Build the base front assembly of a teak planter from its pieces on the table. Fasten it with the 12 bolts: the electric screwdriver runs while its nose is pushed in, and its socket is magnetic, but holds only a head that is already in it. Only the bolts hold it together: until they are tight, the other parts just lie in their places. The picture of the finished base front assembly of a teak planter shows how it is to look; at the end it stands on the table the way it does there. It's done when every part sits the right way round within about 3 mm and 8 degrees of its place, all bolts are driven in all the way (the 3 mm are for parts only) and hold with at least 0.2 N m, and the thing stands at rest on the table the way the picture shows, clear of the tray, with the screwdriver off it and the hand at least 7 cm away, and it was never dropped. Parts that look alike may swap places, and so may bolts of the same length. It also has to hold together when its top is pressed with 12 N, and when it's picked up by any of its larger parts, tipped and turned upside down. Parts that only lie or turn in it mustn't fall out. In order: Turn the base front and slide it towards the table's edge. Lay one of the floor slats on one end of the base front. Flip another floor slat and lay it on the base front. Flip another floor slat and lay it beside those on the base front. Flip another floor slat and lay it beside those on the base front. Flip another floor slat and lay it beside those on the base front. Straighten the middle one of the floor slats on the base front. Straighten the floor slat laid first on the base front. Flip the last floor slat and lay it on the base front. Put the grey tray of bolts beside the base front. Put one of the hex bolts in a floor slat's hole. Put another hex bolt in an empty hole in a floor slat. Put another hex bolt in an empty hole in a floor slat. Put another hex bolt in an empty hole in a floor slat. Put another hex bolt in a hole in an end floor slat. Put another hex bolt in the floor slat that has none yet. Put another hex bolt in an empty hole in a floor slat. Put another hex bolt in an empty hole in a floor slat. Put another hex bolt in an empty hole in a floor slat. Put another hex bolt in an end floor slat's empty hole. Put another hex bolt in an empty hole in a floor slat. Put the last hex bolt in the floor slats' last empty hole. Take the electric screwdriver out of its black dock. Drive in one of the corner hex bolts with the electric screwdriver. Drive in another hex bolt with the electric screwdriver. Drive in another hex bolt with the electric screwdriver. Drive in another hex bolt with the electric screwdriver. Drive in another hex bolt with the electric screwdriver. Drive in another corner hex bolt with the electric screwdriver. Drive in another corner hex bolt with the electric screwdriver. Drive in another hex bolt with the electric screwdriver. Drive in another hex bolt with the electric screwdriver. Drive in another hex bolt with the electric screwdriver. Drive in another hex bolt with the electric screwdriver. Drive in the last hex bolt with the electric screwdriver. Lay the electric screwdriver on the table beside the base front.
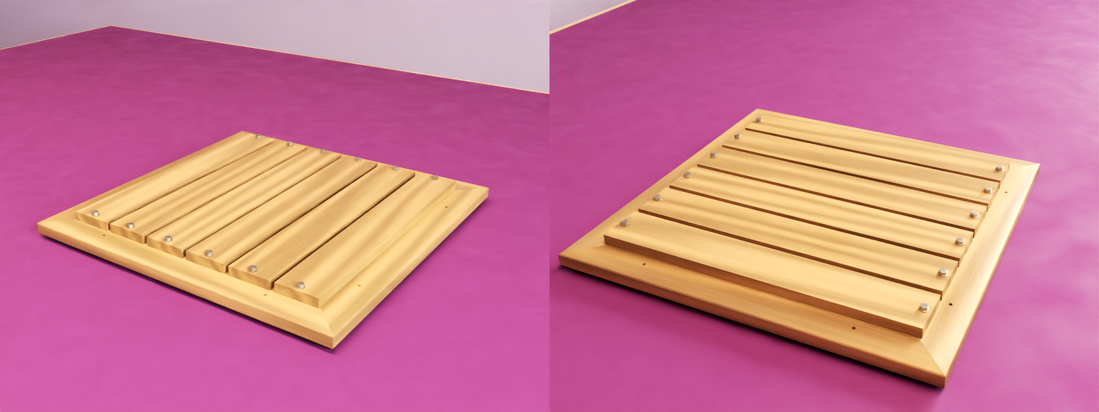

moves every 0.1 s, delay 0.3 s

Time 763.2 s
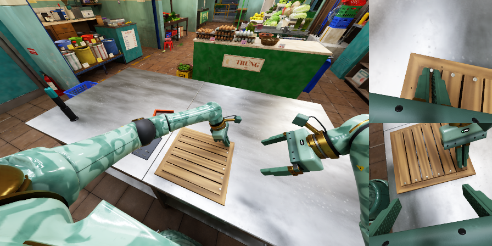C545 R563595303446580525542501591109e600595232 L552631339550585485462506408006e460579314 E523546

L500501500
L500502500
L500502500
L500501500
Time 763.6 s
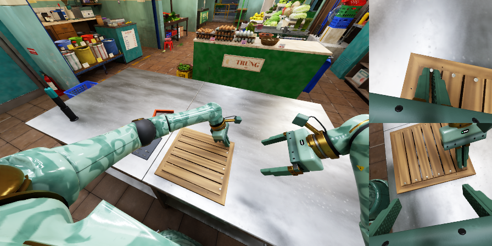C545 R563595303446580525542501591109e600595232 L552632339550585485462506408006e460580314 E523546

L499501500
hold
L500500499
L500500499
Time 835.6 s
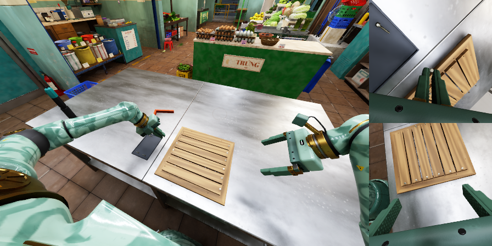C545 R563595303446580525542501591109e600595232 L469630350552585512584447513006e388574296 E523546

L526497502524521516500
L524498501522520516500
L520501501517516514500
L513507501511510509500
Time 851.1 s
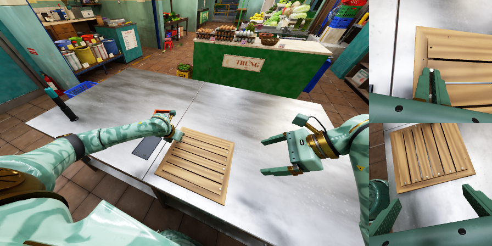C545 R563595303446580525542501591109e600595232 L489634352533585541584493447006e404586302 E523546

hold
hold
hold
hold
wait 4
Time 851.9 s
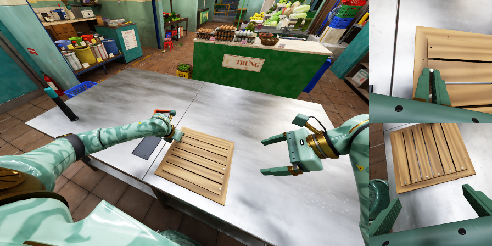C545 R563595303446580525542501591109e600595232 L489634352533585541584493447006e404586302 E523546

hold
hold
hold
hold
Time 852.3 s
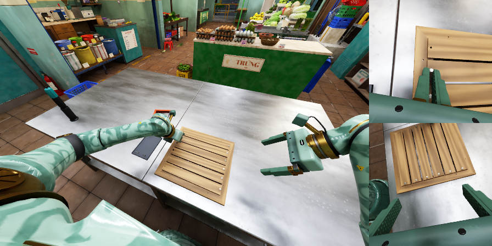C545 R563595303446580525542501591109e600595232 L489634352533585541584493447006e404586302 E523546

hold
hold
hold
hold
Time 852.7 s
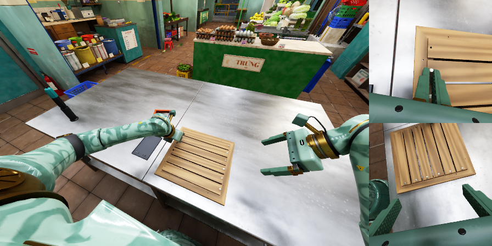C545 R563595303446580525542501591109e600595232 L489634352533585541584493447006e404586302 E523546

L500499500500500500515
L500499500500500500504
hold
L499498499
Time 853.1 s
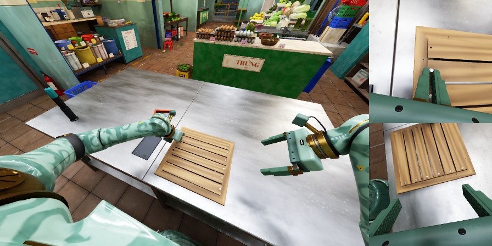C545 R563595303446580525542501591109e600595232 L489634352533585541584493447013e404586302 E523546

L499496499
L499490500
L499485500500500501500
L496484497501503505500
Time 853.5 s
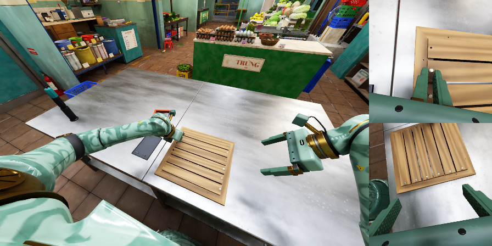C545 R563595303446580525542501591109e600595232 L489633352533585541584493447010e404585302 E523546

L493488494503507511500
L488494490504511518500
L483499487505514524500
L480502485505517527500
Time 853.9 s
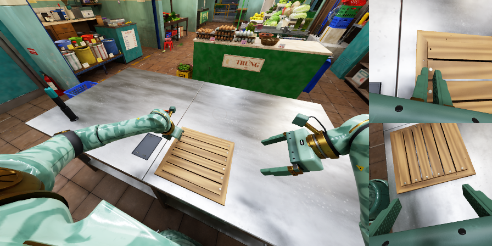C545 R563595303446580525542501591109e600595232 L487627351528587541582501443010e403582304 E523546

L480502484504518529500
L479501484501518531500
L478501483499519532500
L477501484497519531500
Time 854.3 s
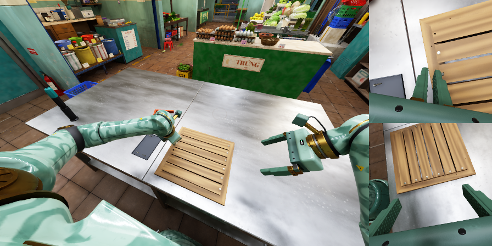C545 R563595303446580525542501591109e600595232 L480627345505590543560532427010e406580307 E523546

L477500485495518531500
L478500485493517530500e516487514
L480500486492516529500e519476521
L479500485490515529500e523465525
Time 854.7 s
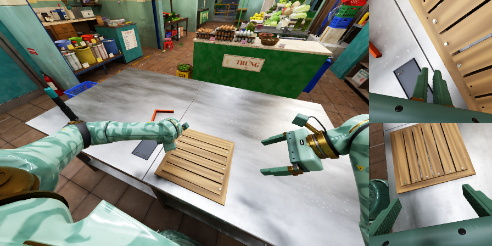C545 R563595303446580525542501591109e600595232 L471627338476587542519547414010e412579311 E523546

L478499484488514529500e528461525
L479499483486513529500e533462521
L480500483484512528500e538467517
L482503486485510524500e534478511
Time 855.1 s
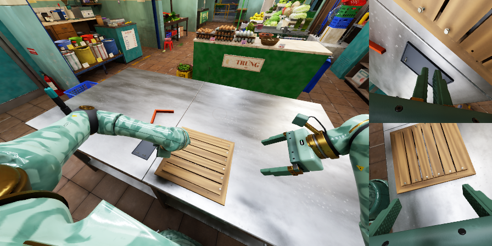C545 R563595303446580525542501591109e600595232 L463628331452578539481535408010e420566320 E523546

L485508489488507520500
L490509493493504512500
L495509495497502505500
hold
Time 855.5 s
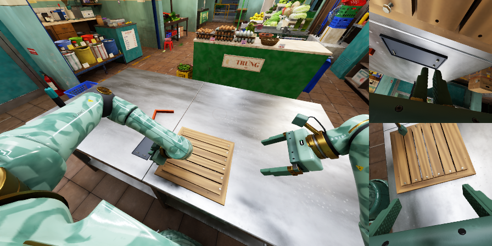C545 R563595303446580525542501591109e600595232 L455630325432565534459505409010e433557325 E523546

L500502499
hold
hold
hold
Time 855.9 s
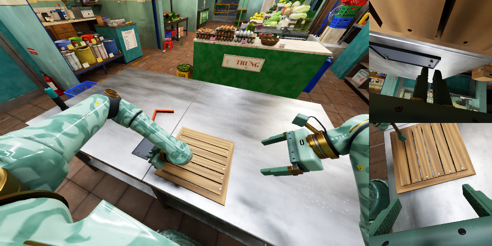C545 R563595303446580525542501591109e600595232 L454633324430563533458501409010e435559325 E523546

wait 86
L498501500
L495502501
L490505503500501500500e492500499
L485508504
L484509505500501500500
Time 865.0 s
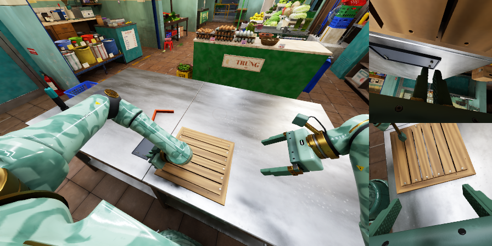C545 R563595303446580525542501591109e600595232 L454633324430563533458501409010e434560325 E523546

L486509506
L490508505
L494505503
L497502502
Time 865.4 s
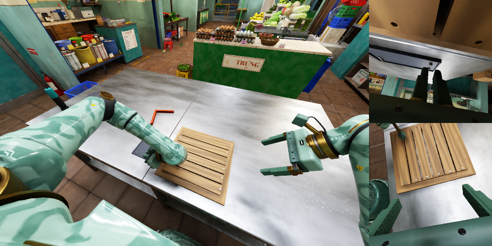C545 R563595303446580525542501591109e600595232 L448637326430563534457500410010e428562323 E523546

L500500502
L501499503
L501499503
L501499503
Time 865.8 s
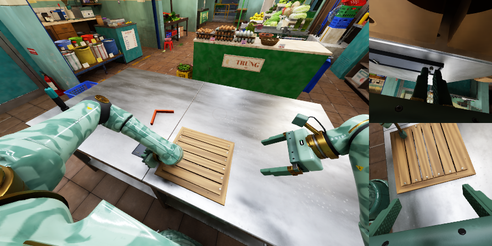C545 R563595303446580525542501591109e600595232 L446639328430563534457500410010e426563323 E523546

L501499502
L501499500
L502499499
L506496497500499500500
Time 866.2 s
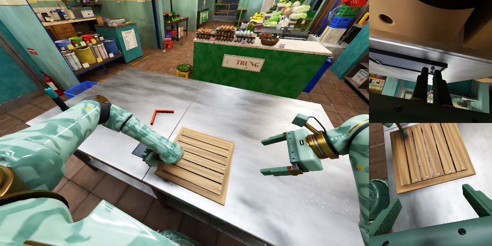C545 R563595303446580525542501591109e600595232 L446639329430563534456500410010e426563323 E523546

L510492495500497500500
L514490494500495500500
L515489493500492500500
L513490494500491500500
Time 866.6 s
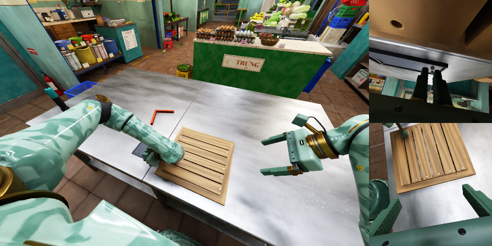C545 R563595303446580525542501591109e600595232 L448638328430563533457500410010e429562324 E523546

L510493496500493500500
L505496498500496500500
hold
hold
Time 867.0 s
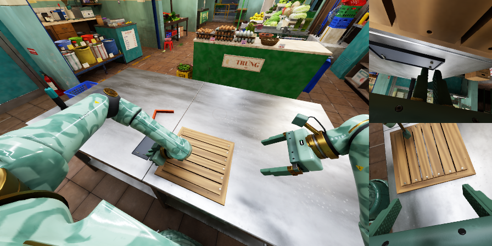C545 R563595303446580525542501591109e600595232 L454633326427563526467501406010e436558325 E523546

L500500499
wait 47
L497501501500499500500
L492504502500497500500
L487509504500495500500
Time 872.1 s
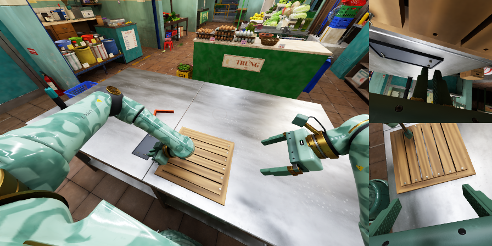C545 R563595303446580525542501591109e600595232 L455633326426563524469501405010e437557325 E523546

L484512505500493500500
L484512504500494500500
L487510503500496500500
L491506501e491508497
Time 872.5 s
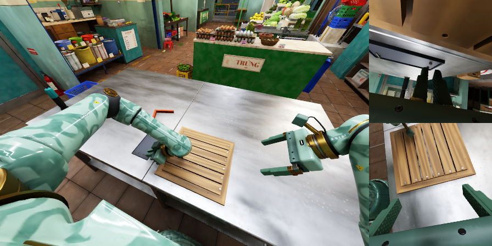C545 R563595303446580525542501591109e600595232 L450636327424563519476500403010e433560325 E523546

L494504501
hold
hold
hold
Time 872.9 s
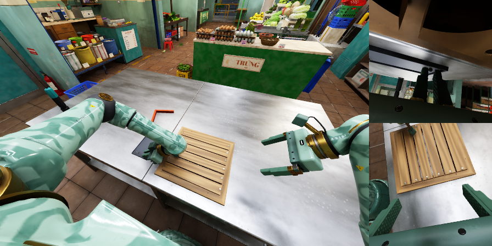C545 R563595303446580525542501591109e600595232 L446639328424563516480500402010e429563323 E523546

L500500499500500500490
hold
hold
hold
hold
